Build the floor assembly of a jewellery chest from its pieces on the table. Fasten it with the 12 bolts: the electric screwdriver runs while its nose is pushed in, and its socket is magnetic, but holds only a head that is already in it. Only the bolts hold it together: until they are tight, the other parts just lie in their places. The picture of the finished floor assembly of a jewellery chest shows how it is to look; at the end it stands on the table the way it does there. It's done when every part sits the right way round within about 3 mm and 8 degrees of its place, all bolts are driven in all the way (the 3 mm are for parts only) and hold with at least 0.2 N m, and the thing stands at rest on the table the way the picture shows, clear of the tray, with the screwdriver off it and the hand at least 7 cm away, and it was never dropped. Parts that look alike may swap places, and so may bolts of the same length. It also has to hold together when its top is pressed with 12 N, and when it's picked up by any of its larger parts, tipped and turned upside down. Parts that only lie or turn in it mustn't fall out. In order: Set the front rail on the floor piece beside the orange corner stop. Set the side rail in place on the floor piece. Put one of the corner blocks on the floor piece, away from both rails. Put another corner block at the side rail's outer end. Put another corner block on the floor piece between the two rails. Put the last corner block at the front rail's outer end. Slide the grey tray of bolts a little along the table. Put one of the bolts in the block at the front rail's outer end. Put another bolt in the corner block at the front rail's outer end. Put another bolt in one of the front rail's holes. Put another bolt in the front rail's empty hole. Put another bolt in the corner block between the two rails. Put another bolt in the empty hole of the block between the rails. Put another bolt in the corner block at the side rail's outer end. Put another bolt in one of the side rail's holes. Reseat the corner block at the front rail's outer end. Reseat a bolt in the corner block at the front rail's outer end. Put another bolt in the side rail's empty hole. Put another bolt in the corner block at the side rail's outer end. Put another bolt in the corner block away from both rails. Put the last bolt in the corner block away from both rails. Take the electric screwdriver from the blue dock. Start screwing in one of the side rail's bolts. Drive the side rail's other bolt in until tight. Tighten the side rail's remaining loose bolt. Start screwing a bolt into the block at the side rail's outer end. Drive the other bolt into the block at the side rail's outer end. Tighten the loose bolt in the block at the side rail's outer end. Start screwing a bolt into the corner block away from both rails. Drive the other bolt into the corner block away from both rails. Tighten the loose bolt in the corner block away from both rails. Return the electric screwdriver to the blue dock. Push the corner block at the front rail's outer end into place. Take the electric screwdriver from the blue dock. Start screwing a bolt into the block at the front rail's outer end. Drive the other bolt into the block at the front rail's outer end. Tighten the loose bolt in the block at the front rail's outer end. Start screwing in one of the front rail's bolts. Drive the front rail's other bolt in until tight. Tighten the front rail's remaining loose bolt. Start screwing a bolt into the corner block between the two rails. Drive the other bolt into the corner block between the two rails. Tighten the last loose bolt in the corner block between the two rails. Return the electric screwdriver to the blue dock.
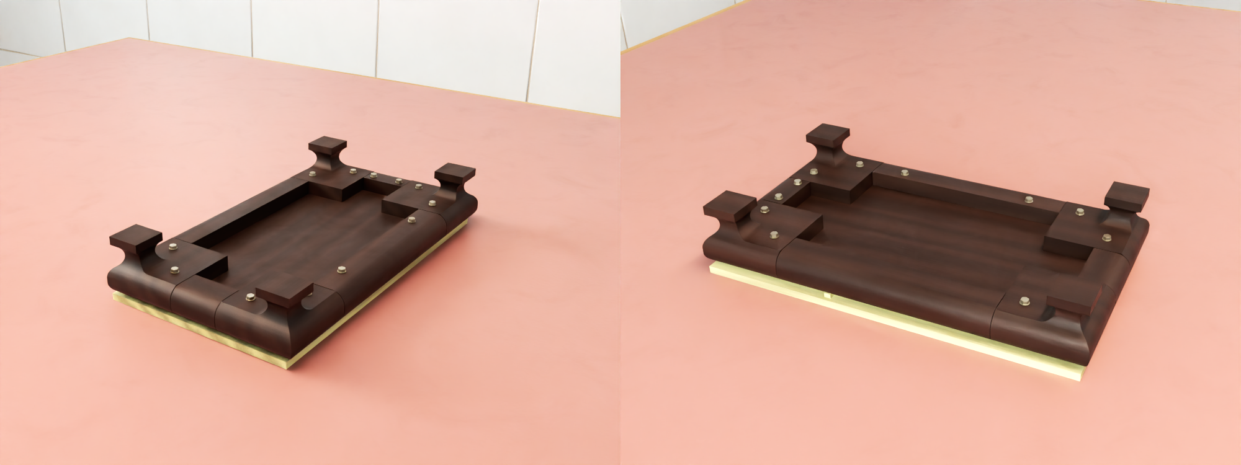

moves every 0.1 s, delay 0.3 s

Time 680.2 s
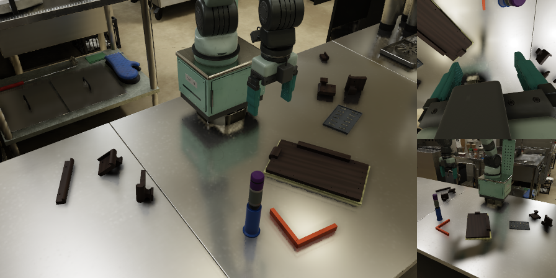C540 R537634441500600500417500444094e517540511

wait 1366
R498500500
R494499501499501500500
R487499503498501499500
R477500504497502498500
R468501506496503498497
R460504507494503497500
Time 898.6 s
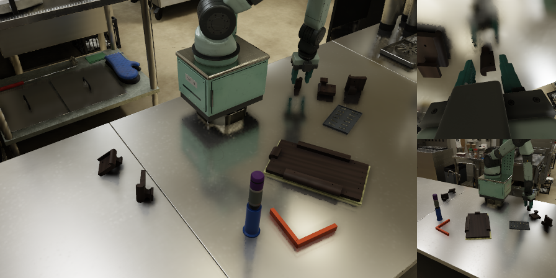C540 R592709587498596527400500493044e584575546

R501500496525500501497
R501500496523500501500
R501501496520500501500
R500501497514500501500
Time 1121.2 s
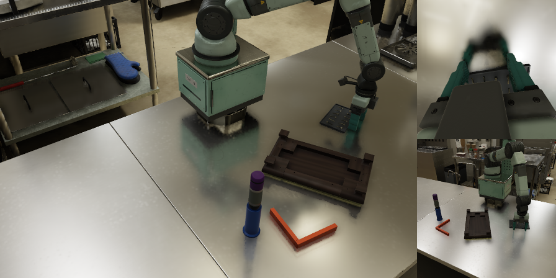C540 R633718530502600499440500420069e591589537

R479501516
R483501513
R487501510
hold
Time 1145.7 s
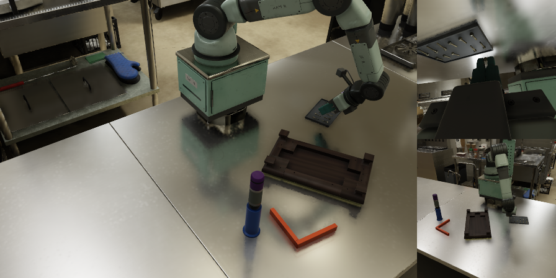C540 R599703525466583545420500440006e580584509

R479496465483518493500
R477497465482518494500
R475497467481518495500
R473497469481519496500
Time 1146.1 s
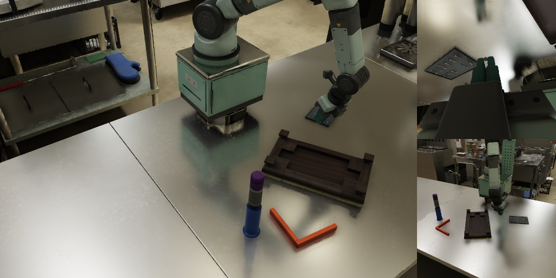C540 R592702510487594531408500461006e569570506

R473498471481518498500
R472499473481518499500
R471500475480518501500
R470501476480518502500
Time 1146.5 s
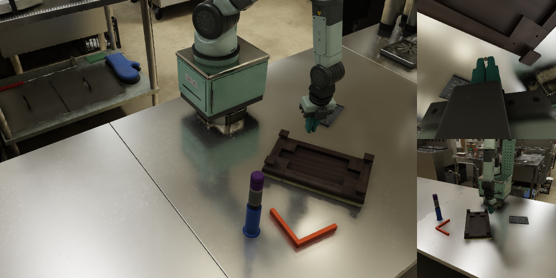C540 R581700496500600505401500489006e564563509

R469502478481518503500
R467504480481518505500
R470505483483516506500
R474506486486514505500
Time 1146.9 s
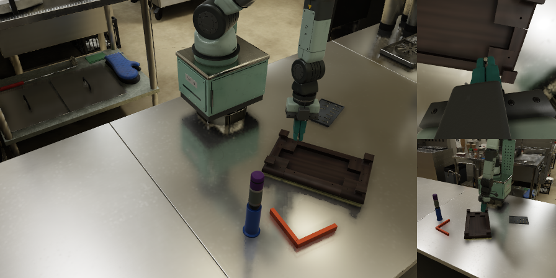C540 R566700484495596474402501520006e569564517

R482507491490510504500
R488506495493506503500
R495504497496503501500
R498502500
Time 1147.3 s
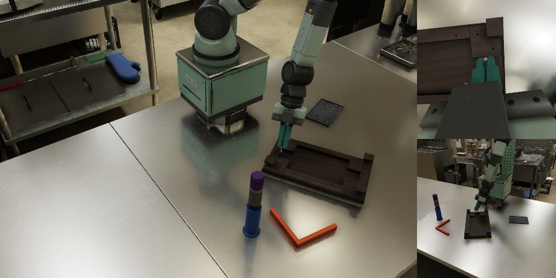C540 R556702478483589458408501539006e580574525

hold
hold
hold
hold
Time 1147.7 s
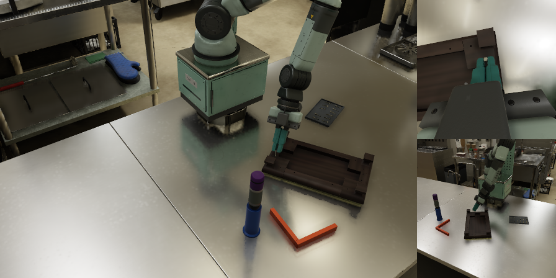C540 R553704477480586454409501542006e582576526

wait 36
R500501499
R499502499500501501500
R499504499
R499504500
R499504500500501500500
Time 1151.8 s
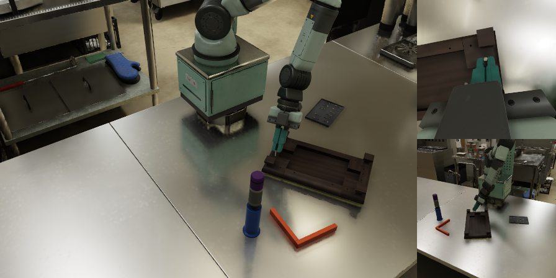C540 R553704476479586454410501543006e582577526

R500503500500502500500
R500503500500502500500
R500502500500502500500
R500502500500503500500
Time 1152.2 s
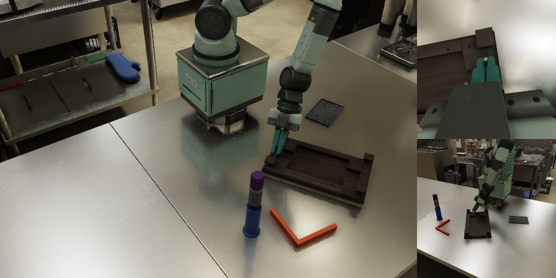C540 R553706476478586454410501544006e583579526

R500502500500503500500
hold
R500501500500501500500
hold
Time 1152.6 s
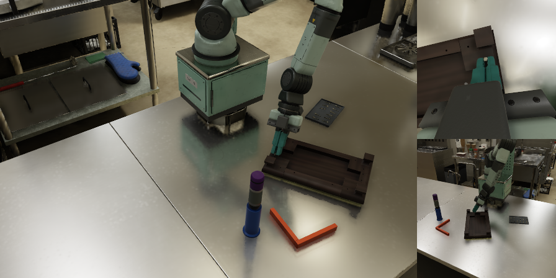C540 R553707476476586455412501547006e585580527

hold
hold
hold
hold
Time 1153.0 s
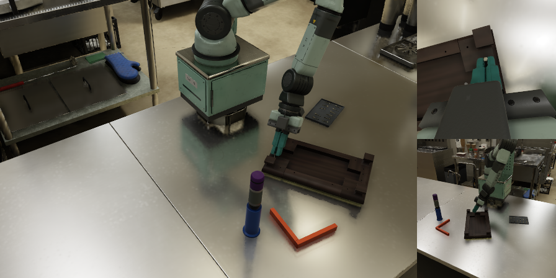C540 R553707476476586455413501549006e585581527

hold
R500501500
R501502500
hold
R500501500
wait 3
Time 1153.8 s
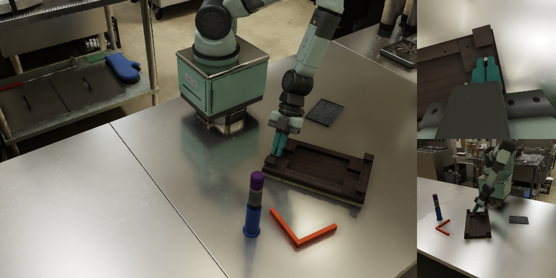C540 R553708476476586455413501549006e585581527

R500500500500500500514
R500500500500500500505
hold
hold
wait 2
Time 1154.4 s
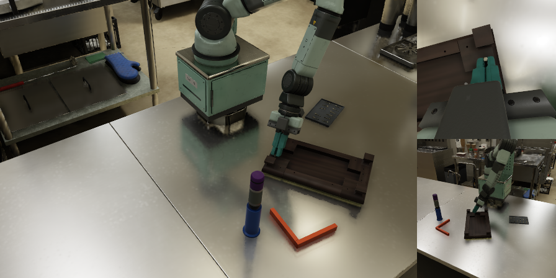C540 R553708476476586455413501549018e585581527

hold
hold
hold
hold
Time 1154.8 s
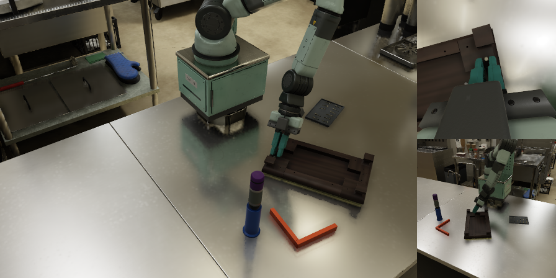C540 R553708476476586455413501549011e585581527

hold
hold
hold
hold
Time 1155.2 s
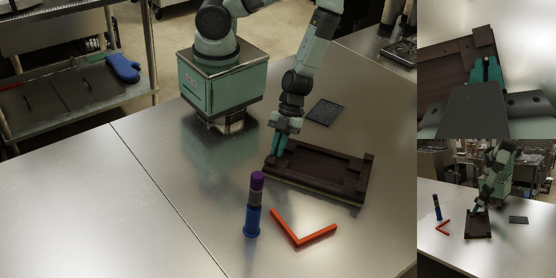C540 R553708476476586455413501549011e585581527

hold
hold
hold
hold
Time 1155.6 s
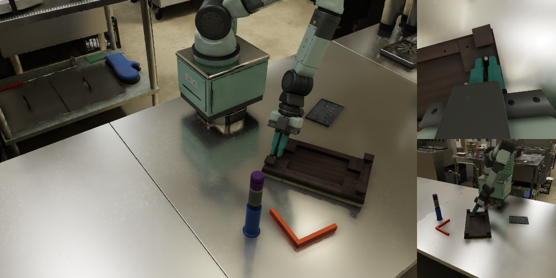C540 R553708476476586455413501549011e585581527

hold
hold
hold
hold
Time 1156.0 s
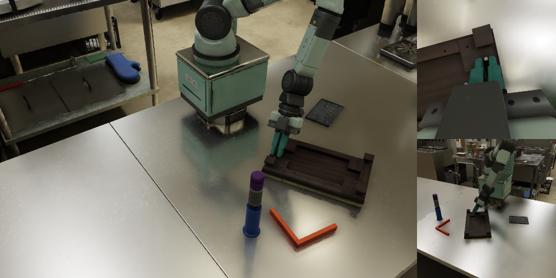C540 R553708476476586455413501549011e585581527

hold
hold
hold
hold
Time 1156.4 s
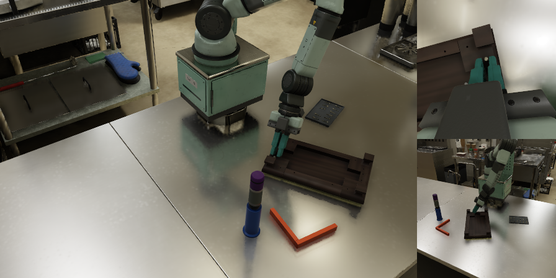C540 R553708476476586455413501549011e585581527

hold
hold
hold
hold
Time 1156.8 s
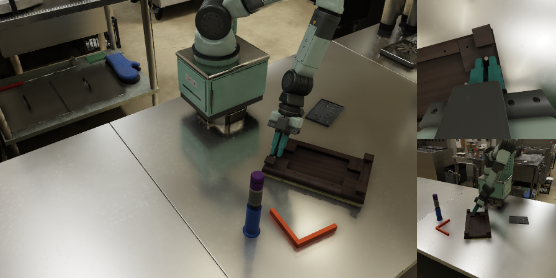C540 R553708476476586455413501549011e585581527

hold
hold
hold
hold
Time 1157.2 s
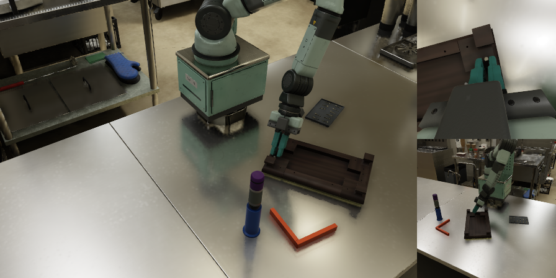C540 R553708476476586455413501549011e585581527

hold
hold
hold
hold
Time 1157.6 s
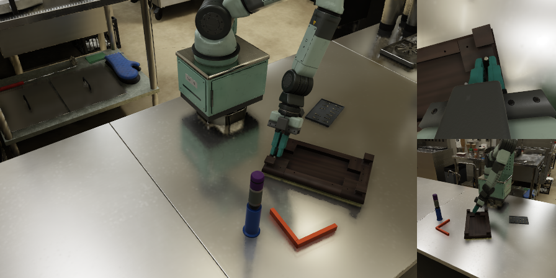C540 R553708476476586455413501549011e585581527

hold
hold
hold
hold
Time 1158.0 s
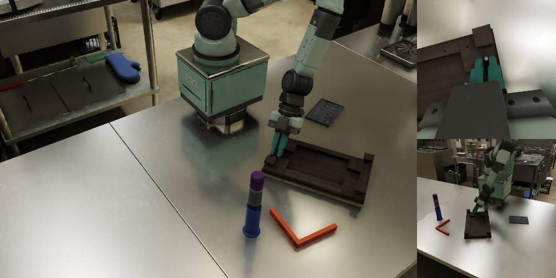C540 R553708476476586455413501549011e585581527

hold
hold
hold
hold
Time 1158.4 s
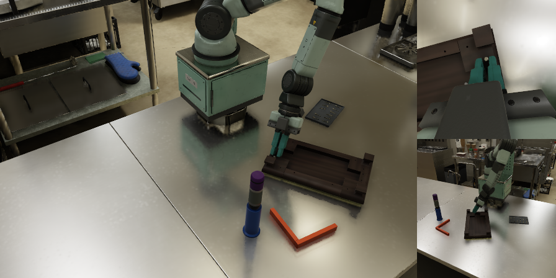C540 R553708476476586455413501549011e585581527

hold
hold
hold
hold
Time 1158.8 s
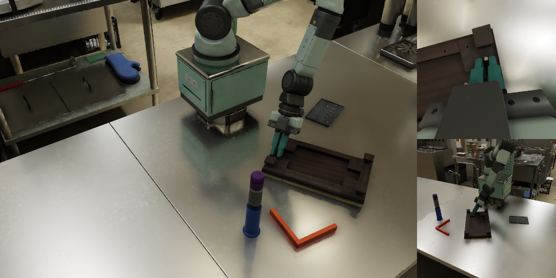C540 R553708476476586455413501549011e585581527

hold
hold
hold
hold
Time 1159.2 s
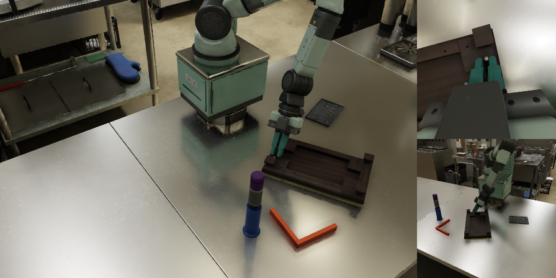C540 R553708476476586455413501549011e585581527

hold
hold
hold
hold
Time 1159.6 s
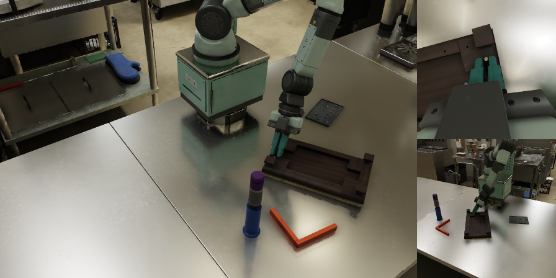C540 R553708476476586455413501549011e585581527

hold
hold
hold
hold
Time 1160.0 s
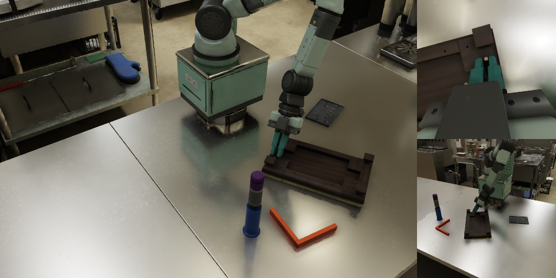C540 R553708476476586455413501549011e585581527

hold
hold
hold
hold
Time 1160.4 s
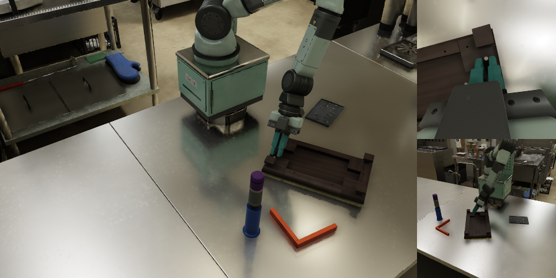C540 R553708476476586455413501549011e585581527

hold
hold
hold
hold
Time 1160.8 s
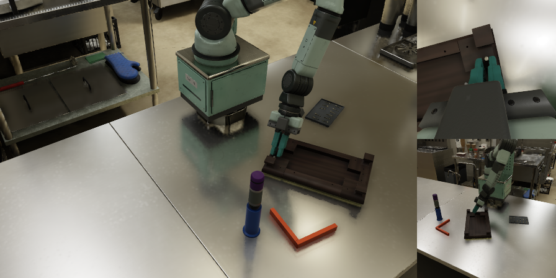C540 R553708476476586455413501549011e585581527

hold
hold
hold
hold
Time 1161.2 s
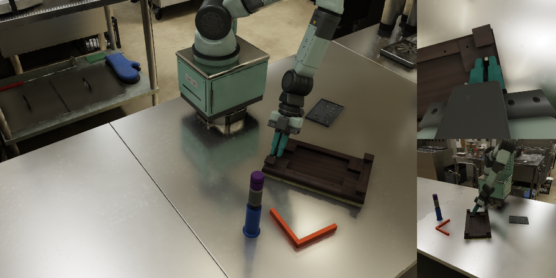C540 R553708476476586455413501549011e585581527

hold
hold
hold
hold
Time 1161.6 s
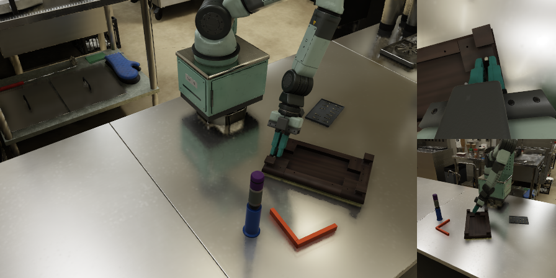C540 R553708476476586455413501549011e585581527

hold
hold
R500498501
R501495501
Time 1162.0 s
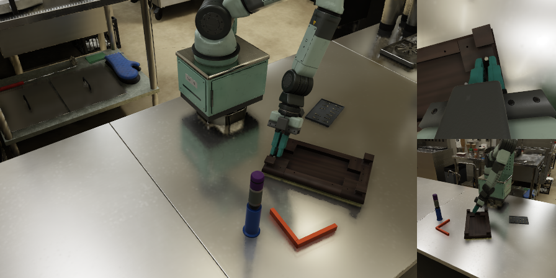C540 R553708476476586455413501549011e585581527

R506490503502497499500
R512486505505494497500
R519486507510490496500
R525489509514487495504
